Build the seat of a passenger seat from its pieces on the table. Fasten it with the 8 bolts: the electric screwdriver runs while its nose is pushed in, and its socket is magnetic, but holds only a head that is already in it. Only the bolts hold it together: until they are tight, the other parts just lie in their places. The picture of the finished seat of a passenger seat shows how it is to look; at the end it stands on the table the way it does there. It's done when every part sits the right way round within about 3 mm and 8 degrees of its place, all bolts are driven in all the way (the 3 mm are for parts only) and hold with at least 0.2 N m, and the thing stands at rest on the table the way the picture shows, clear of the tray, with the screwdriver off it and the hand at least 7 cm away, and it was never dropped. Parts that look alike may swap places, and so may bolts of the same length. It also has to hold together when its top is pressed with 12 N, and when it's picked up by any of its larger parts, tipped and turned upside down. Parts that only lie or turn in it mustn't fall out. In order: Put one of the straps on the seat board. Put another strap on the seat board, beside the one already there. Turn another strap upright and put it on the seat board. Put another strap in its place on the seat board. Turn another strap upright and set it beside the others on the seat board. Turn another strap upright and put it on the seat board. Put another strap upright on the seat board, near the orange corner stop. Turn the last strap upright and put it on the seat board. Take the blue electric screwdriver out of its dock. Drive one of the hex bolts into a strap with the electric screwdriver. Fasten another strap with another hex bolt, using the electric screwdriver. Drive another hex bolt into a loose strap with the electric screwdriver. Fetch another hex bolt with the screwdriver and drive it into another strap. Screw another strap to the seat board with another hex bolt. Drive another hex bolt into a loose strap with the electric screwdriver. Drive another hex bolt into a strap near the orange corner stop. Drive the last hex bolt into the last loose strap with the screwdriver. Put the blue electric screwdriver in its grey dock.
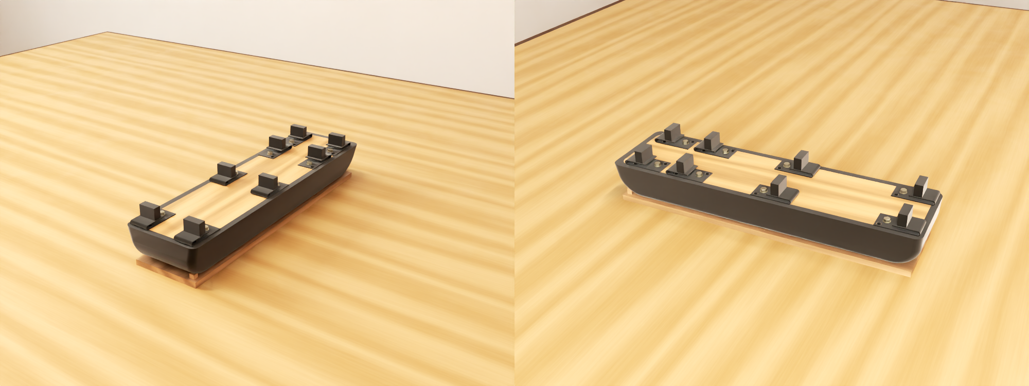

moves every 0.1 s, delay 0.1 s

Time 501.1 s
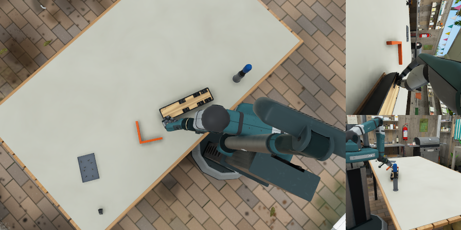C584 R493832280458572555414487451000t514536624i516555626m506544566e538707268

hold
hold
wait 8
Rt504505499
hold
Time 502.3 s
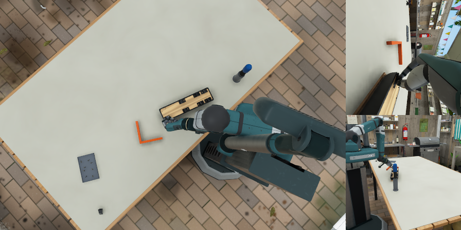C584 R493832280458572555414487451000t514536624i516555626m506544566e538707268

hold
hold
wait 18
R500503501
R500501501500500499500
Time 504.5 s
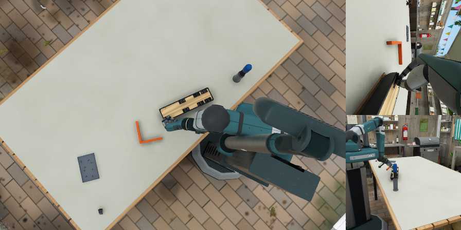C584 R493832280458572555414487451000t514536624i516555626m506544566e538707268

R500499501
R501498501
R501498502
Rt502506498
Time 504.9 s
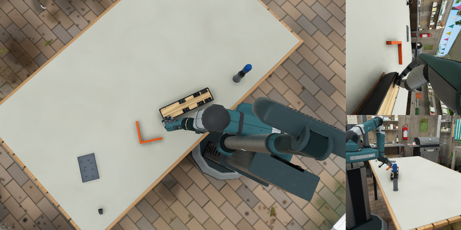C584 R493831280458572555414488451000t516536624i516555626m506544566e538706268

R501502502t501506498
R501504501500500500500
R500504501
R500504500
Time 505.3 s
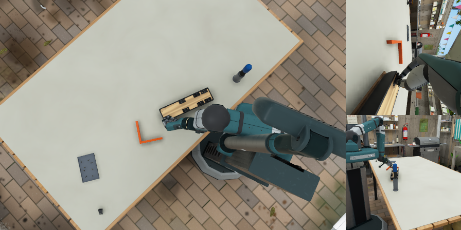C584 R493832281459572556414488451000t515537624i516555626m506544566e538706269

R500504500
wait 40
Rt502504499i501496499
Rt501502500i500498500
Rt500499500i500501500
R500502500t500497500i500503500
Rt501500500i500500499
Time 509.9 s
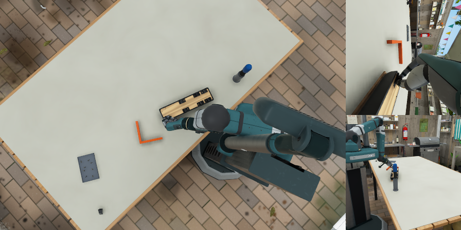C584 R493832281458572556414488451000t514536624i516556626m506544566e538706269

R500499500t501498500i500501500
R500497500t500495500i499506500
R500492500t500492500i499509500m500500502
R500488499t500495500i499506500
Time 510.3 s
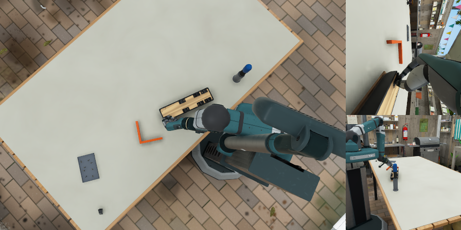C584 R493831281459572556414488451002t515534624i516558626m506544566e538706269

R500489499i500504500m500500502
R500491500i500501500m500500502
Rm500500502
Rm500500502
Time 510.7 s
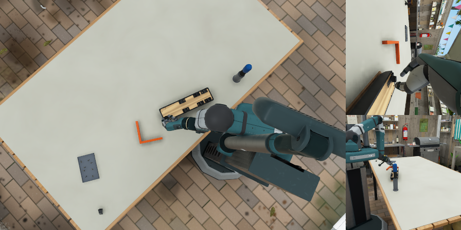C584 R493827281459572556414488451010t515529624i515564626m506544569e540701268

Rm500500502
Rm500500502
Rm500500502
Rm500500502
Rm500500502
Rm500500502
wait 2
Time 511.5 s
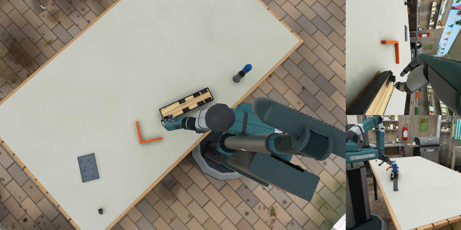C584 R493827281459572556414488451010t515529624i515565626m507544574e541701268

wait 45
R501499502 B500500494
R502499507500502500500 B500500480
R506500516499504500500 B500500462
R510500524500506500500 B500500448
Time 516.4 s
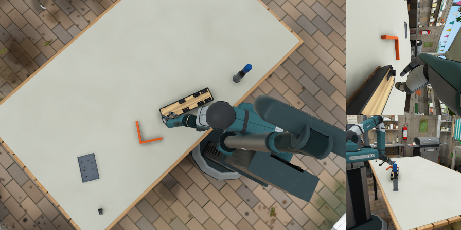C584 R495826287462572558411488456010t515529624i515565626m507544574e542701271

R512500525500506500500 B500500438
R511500520500505500500 B500500434
R508500512500504500500 B500500437
R503500504500501500500 B500500444
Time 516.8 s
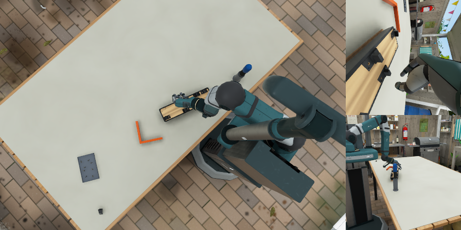C584 R512826316478572566403488481010t515529624i515565626m507544574e550701288

R497500495500499500500 B500500457
R491500488500496500500 B500500473
R485500482500494500500 B498500490
R482500479500494500500 B491500499
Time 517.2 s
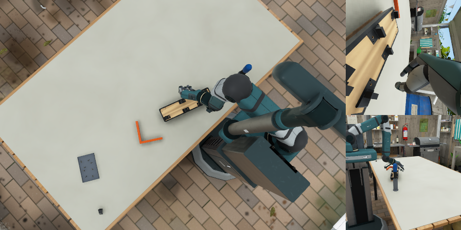C584 R518827324484572567401488489010t515529624i515565626m507544574e556701294

R485499482500495500500 B478500502
R490499488501496500500 B464500501
R494500493 B452500500
B444500500
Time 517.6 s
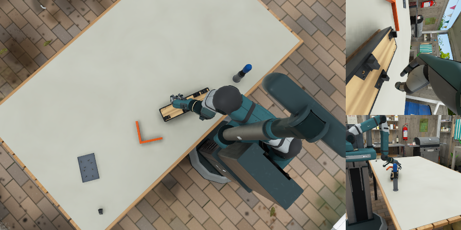C584 R505826309479572566402488482010t515529624i515565626m507544574e547701284

B440500500
B439500499
B442500499
B449500500
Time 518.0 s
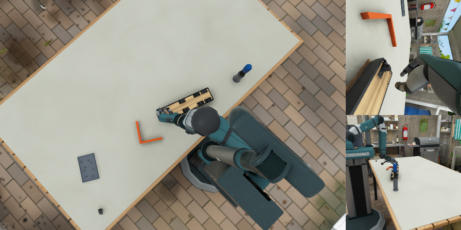C584 R486826291479572566402488482010t515529624i515565626m507544574e529701266

B458500500
B470500500
B485500500
hold
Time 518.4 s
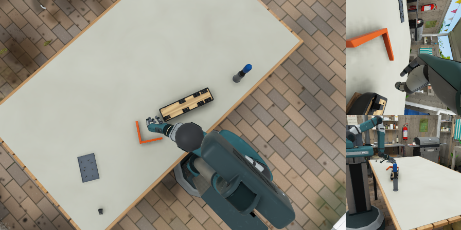C584 R474826280479572566402488482010t515529624i515565626m507544574e516701253

hold
hold
hold
hold
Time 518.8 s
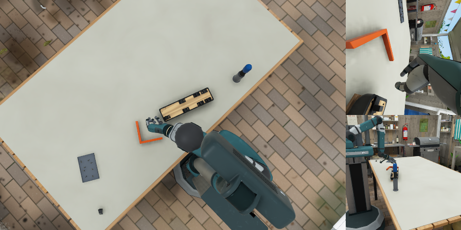C584 R474826280479572566402488482010t515529624i515565626m507544574e515701252

hold
hold
hold
hold
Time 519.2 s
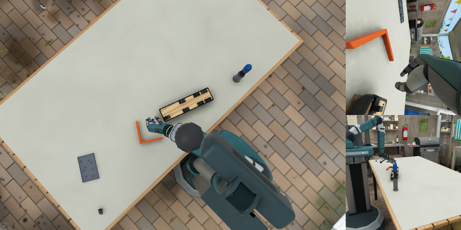C584 R474826280479572566402488482010t515529624i515565626m507544574e515701252

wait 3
R501499500499501500500
R502498500497502501500i500501500
R504496501494505502500
R507494501491507502500t501499501
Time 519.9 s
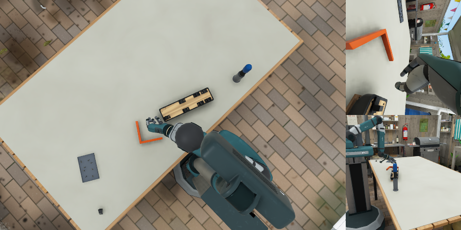C584 R475826280480573565402487484010t515529624i515565626m507544574e515700252

R509493501489509503500
R510491501487510504500t500498500i500501500
R510491502487511504500
R511491503487512504500i500501500
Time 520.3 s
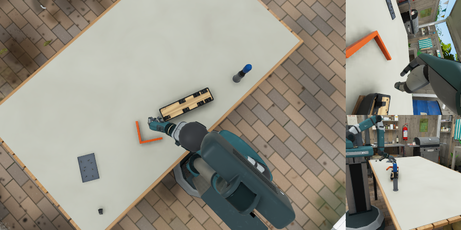C584 R478823280484582555402481499012t515528625i515566626m507544574e519695253

R510492503487512504500t500499500i500501500
R510494502487512504500t500499500i500502500
R510496502487512504500
R511497502487513504500t500499500
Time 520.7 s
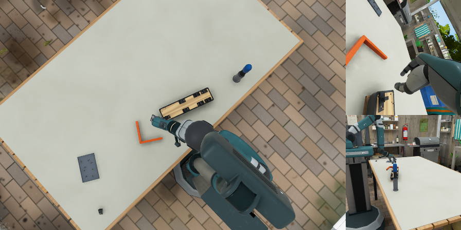C584 R483821280487591540405477520014t515526624i515567626m507544574e523690253

R511498502488513504500
R511499502488513504500t500499500
R511499502488513504500
R511500502488513504500t500499500i499501500
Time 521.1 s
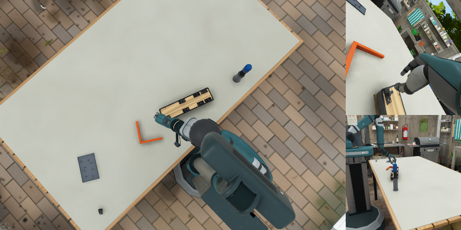C584 R487820281487596525412477542015t515526624i515568626m507544574e527687255

R511500503489513504500t500499500
R511501503489513505500t500499500i500501500
R511501502489514505500i500501500
R511502502489514504500
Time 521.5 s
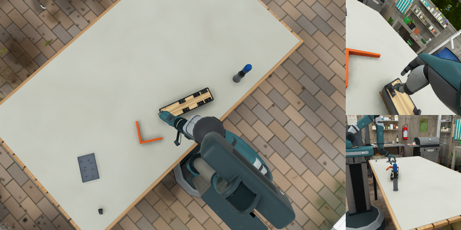C584 R492820281484598511424481562016t515525624i515569626m507544574e529686256

R511504501489513504500
R511507501489514504500
R511508502490514505500
R511508502490514505500
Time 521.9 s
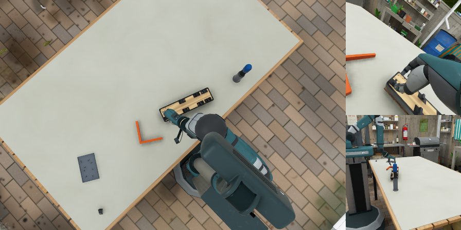C584 R496822281478598498440489579017t515524624i515569626m507544574e531686259

R511507502491513504500
R510506502492512503500
R508505501493509503500
R505503501496506502500
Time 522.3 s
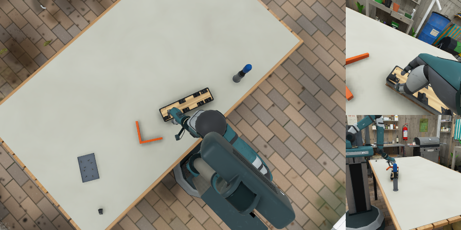C584 R500825281471595489457497590017t515524624i515569626m507544574e531689262

R503502501498503501500
hold
hold
hold
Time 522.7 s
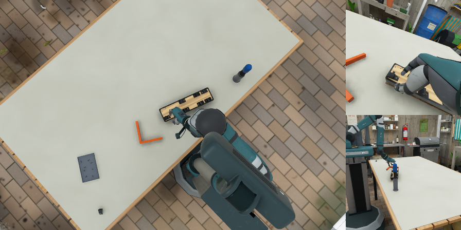C584 R501826281468594487463500593017t515524624i515569626m507544574e531690263

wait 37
R497500500
R493501501500499500500
R488503502500497499500
R486504503500497499500
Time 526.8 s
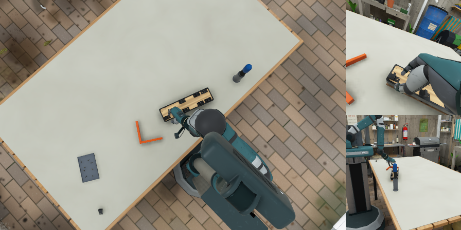C584 R499826282469594487461500592017t515524624i515569626m507544574e531690263

R486506503501497499500
R488507502501497499500
R492507501
R496507500
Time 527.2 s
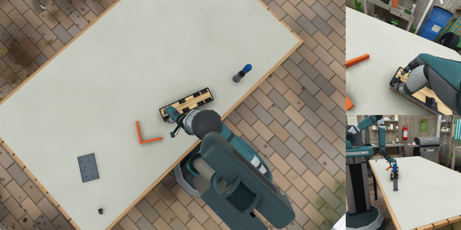C584 R494829283471595486457500590017t515524624i515569626m507544574e528692262

R499505500500500500500
R500503500
hold
hold
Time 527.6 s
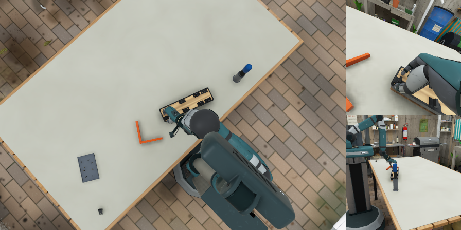C584 R493831283471595486457500590017t515524624i515569626m507544574e527694263

Rt500505500i500494500
hold
Ri500494500
Rt500504500i500494500
Rt500504500i500494500
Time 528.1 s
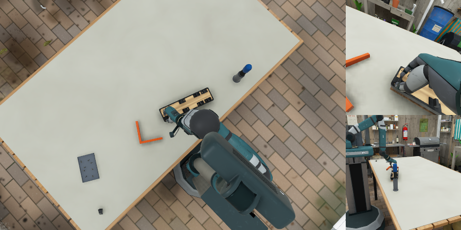C584 R493831283471595486457500590010t515529624i515564626m507544574e527694263

Ri501494500
Rt500501500i500497499
Rt501504499i501493498m500500499
Rt501509497i502490496m500500497
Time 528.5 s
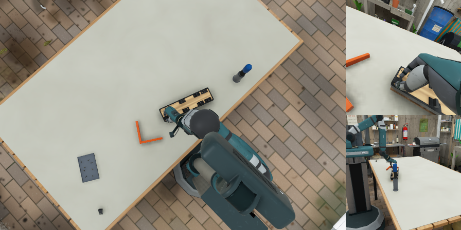C584 R493831283471595486457500590006t515530625i515560626m507544574e527694263

Rt501511496i502490496
Rt501512497i502489497m500500497
Rm500500497
Rm500500497
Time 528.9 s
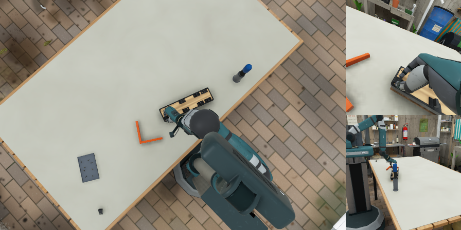C584 R493831283471595486457500590005t515531624i516559625m507544571e527694263

Rm500500497
Ri501489496m500500497
Rm500500497
Rm500500497
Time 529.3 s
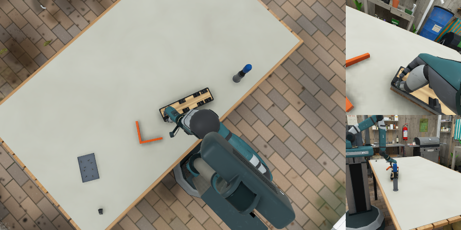C584 R493831283471595486457500590005t515531624i516559626m507544567e527694263

Rm500500497
hold
Rm500501498
R501498501
R501495502500501501500
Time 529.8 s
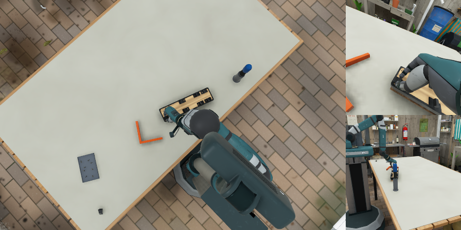C584 R493831283471595486457500590005t515531624i516559626m507544564e527694263

R500492504501502502500t502511497
R500491506501502503500
R500491507501503503500
R500492507501502503500
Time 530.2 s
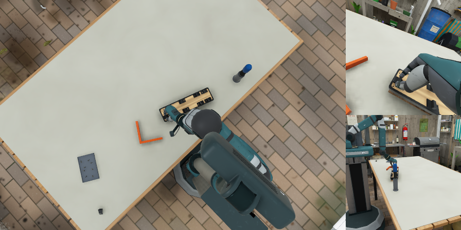C584 R493828285468594488459498591006t515531624i516559626m507545563e528692263

R500494505501501502500t501511497
R501497502501501501500
hold
hold
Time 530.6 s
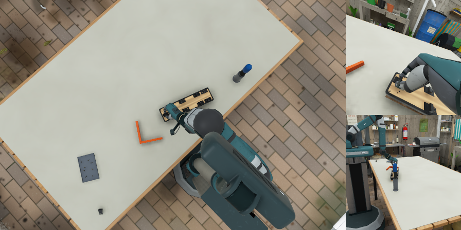C584 R493826287465593490461496592006t515531624i516559626m507545563e530691263

hold
hold
hold
hold
hold
hold
hold
hold
hold
R500500500500500500500
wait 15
Ri502490497
hold
hold
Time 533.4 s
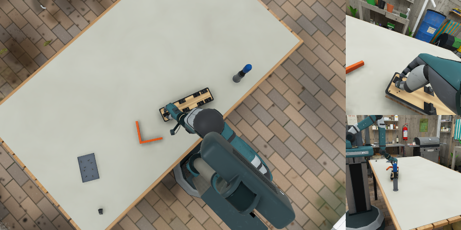C584 R493826287465593490462495592006t515531624i516559626m507545563e530691263

Rt501512497
hold
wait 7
R500501497
R501503495500499500500
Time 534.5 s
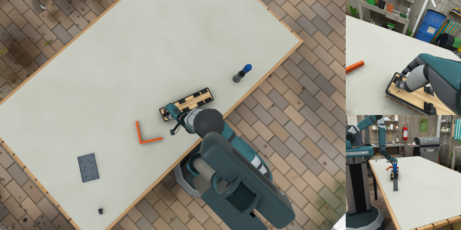C584 R493826287465593490462495592005t515531624i516559626m507545563e530691263

R501506492500498499500
R502507489500498499500
R502508490500498500500
R502508493500499500500
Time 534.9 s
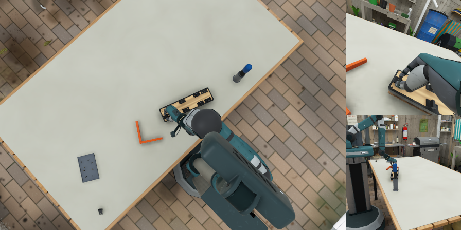C584 R493828284466593489459496591005t515531624i516559626m507545563e528693263

R501508496
R499506499
R499505500
R500503500
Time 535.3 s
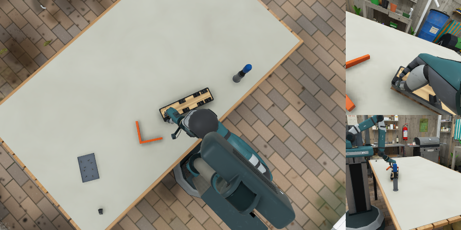C584 R494831282466593489459496591005t515531624i516559626m507545563e526696264

R500503500
hold
Ri501488496
R500501501
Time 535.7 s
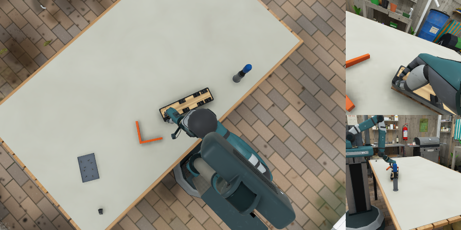C584 R494832282466593489459496591003t516533624i516558626m507545563e526697264

hold
Ri502489496
hold
Ri502490497
hold
hold
hold
hold
hold
hold
hold
hold
hold
Rt500511497
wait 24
Rt500507498i501493498
R500501500t500502499i500498499
R500500500t500499500i500501500
R500499500t500497500i500503500
R501498500t500499500i500501500
R502497500t500497500i500503500
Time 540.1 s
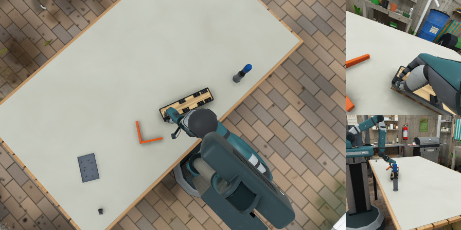C584 R494832282466593489459496591007t515530624i516559626m507545563e526697264

R503496499t500494500i499509500m500499502
R507493499500501500500t500493500i499509500m500499505
R511491498t500496500m500498507
R515490497500502500500i500504500m499499507
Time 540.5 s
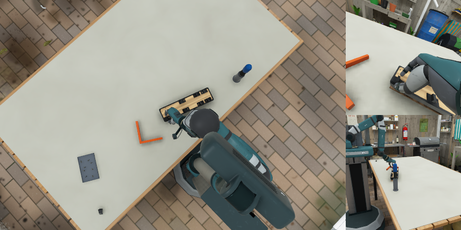C584 R496829282466593489459496591016t515524624i516567626m507544566e527695264

R515491497500502500500i500502500m499500506
R512494498500502500500
R508496499
Rm500500502
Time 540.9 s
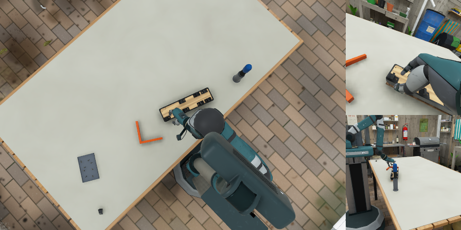C584 R501826281465593490462496592018t515524624i516570626m506543573e530691264

R502500500
hold
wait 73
R500500499 B500500503
R498500497 B500500511
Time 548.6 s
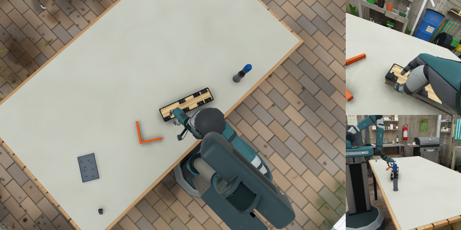C584 R502826281466593490462496592018t515524624i516570626m506543574e531691264

R493500494500498500500 B500500524
R489500490500496500500 B500500537
R487500487500495500500 B500500548
R488499485500495500500 B500500558
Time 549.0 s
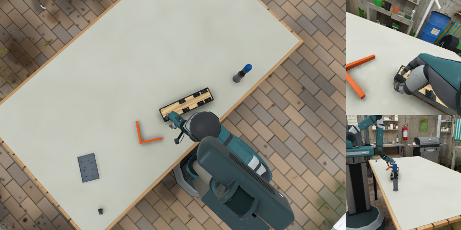C584 R495826274467593487454496588018t515524624i516570626m506543574e525691259

R489499486500495500500 B500500566
R491500487500496500500 B500500572
R493500489500496500500 B500500575
R496500491 B500500577
